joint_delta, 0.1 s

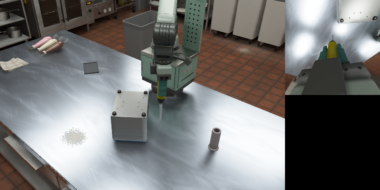R joints -39 34 -6 84 3 63 78, 437 280 324, 0 -1 -100, -71 -70 0, 32. Camera 1136 790 892, -62 -54 -57, -66 75 0

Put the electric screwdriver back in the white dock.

R454504513505493485525468
